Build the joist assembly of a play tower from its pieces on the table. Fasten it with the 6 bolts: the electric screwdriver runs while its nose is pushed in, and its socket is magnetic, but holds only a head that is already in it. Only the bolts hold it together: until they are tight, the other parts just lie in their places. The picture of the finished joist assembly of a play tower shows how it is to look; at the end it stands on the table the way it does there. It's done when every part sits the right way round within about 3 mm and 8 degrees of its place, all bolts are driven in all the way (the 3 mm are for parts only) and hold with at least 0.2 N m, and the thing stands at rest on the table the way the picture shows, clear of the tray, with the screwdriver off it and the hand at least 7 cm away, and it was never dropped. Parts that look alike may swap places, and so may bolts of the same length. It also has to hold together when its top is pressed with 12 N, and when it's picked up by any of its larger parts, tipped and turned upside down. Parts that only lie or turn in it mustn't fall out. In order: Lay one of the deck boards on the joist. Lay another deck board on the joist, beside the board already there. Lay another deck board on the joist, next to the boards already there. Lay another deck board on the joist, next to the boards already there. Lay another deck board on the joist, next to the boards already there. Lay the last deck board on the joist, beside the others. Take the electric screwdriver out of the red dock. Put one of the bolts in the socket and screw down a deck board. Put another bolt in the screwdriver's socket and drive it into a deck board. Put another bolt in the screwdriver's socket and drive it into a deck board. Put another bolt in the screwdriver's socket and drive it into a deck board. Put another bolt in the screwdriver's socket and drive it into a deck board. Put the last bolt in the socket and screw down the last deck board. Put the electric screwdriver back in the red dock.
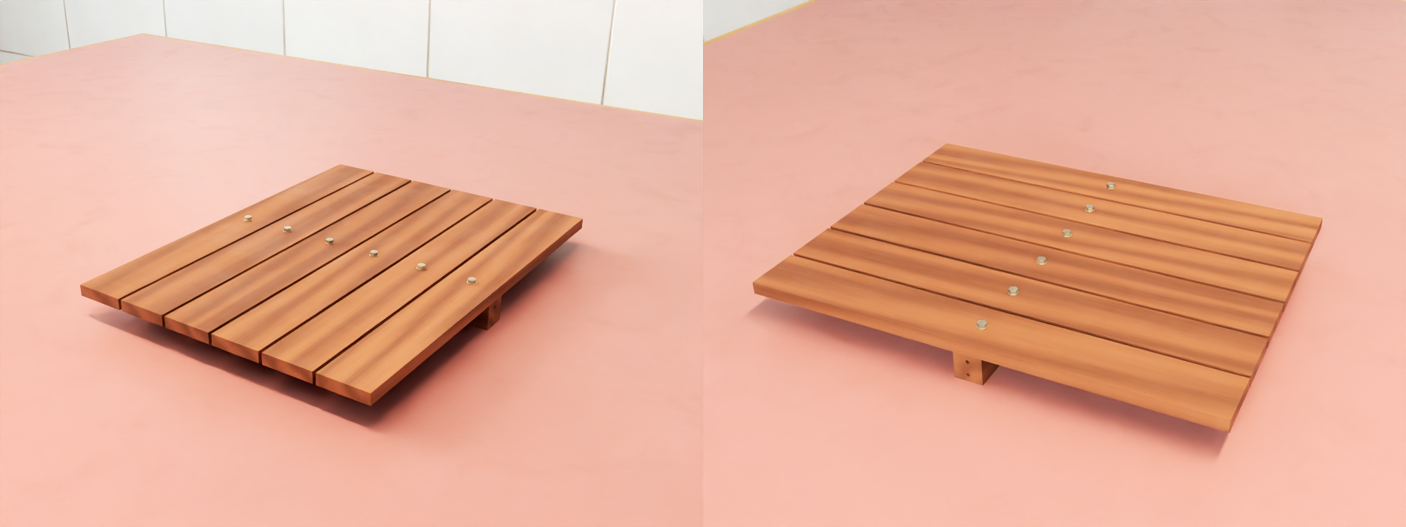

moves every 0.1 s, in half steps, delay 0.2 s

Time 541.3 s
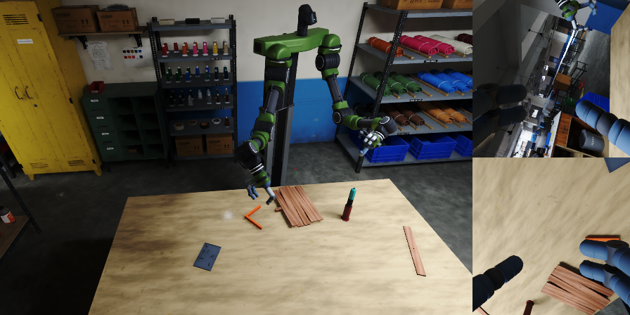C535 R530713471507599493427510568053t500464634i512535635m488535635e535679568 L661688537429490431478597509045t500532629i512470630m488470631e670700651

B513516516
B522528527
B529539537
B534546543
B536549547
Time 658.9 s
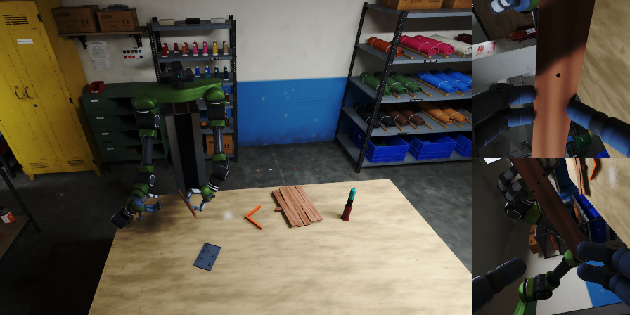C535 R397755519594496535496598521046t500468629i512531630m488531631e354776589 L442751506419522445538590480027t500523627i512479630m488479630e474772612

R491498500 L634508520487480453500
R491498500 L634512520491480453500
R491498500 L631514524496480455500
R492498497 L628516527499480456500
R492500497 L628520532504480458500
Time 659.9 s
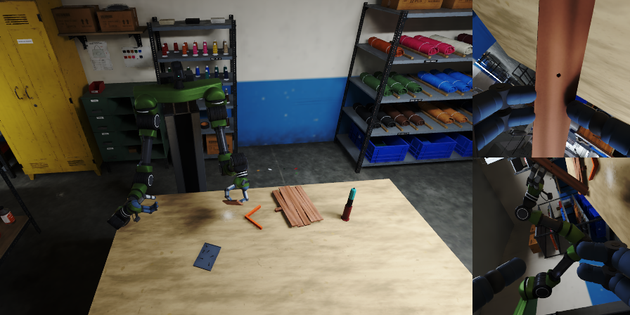C535 R393755517594496535496598521046t500468629i512531630m488531631e352774587 L500758515463558428589545491027t500523627i512479630m488479630e485776619

R493500499 L621536540527482467500
R493500499 L618538543530484470500
R493498499 L617540546533484471500
R493498499 L616544549535484472500
R493498499 L616546549542486476500
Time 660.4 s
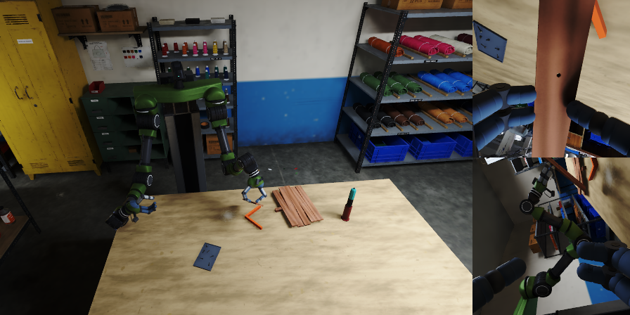C535 R392755517594496535496598521046t500468629i512531630m488531631e352774587 L524766523486575435597524507027t500523627i512479630m488479630e489775620

R493500499 L614548548548488479500
L608552546552488484500
R496500502 L601554545554490488500
R496498502 L595556546556492491500
L590554544555492494500
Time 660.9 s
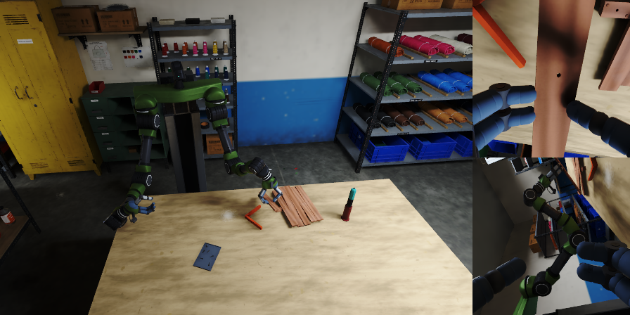C535 R390755516594496535496598521046t500468629i512531630m488531631e351773586 L552779534507594466598501521027t500523627i512479630m488479630e497769615

R496498502 L576546539546492494500
R496498500 L559534530535494494500
L536520520522496496500
hold
L504502505
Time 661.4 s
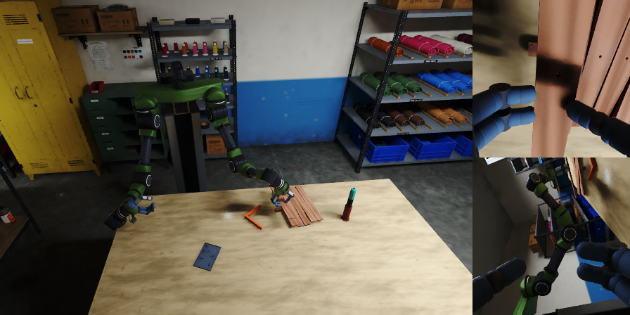C535 R390755516594496535496598521046t500468629i512531630m488531631e351773586 L568789542511599498596489524027t500523627i512479630m488479630e503762611

Lm500511496
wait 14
Lt500484490
hold
hold
hold
hold
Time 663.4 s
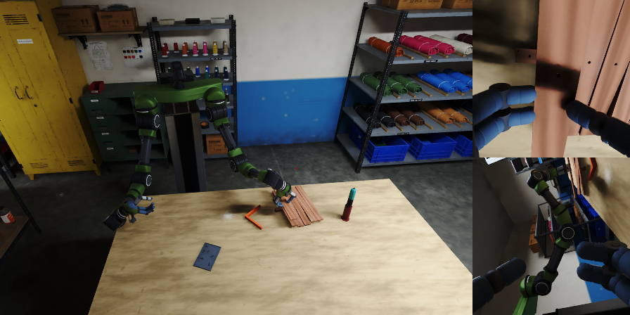C535 R389755516594496535496598521046t500468629i512531630m488531631e351773585 L571790544512599503596487525027t500522627i512479630m488479631e504760610

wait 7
L494502501
L483514497
L471530494497500499500
L466548494
L469558495496500500500
L481554498
L490544503
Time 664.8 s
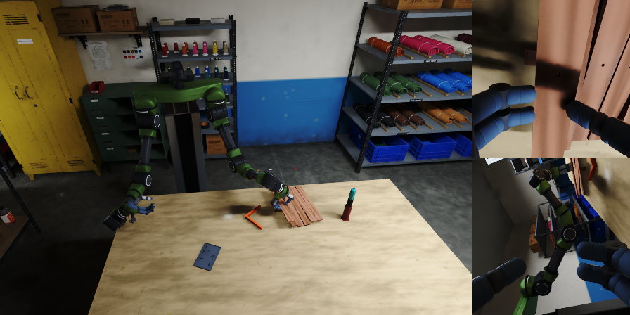C535 R389755516594496535496598521046t500468629i512531630m488531631e351773585 L567795543513599502596487525027t500522627i512479630m488479631e502763611

L497524504
hold
hold
hold
hold
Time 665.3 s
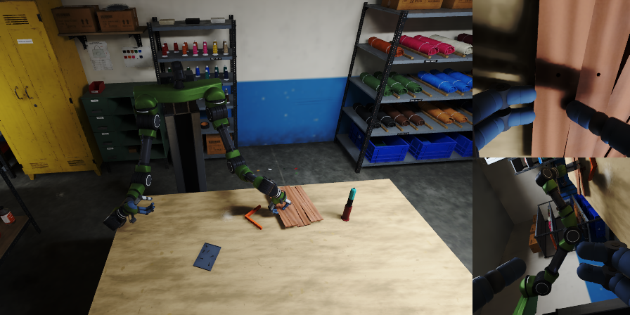C535 R389755516594496535496598521046t500468629i512531630m488531631e351773585 L564803542513599501596487525027t500522627i512479630m488478631e500766613

hold
hold
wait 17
L498500501
L497504499
L497506499
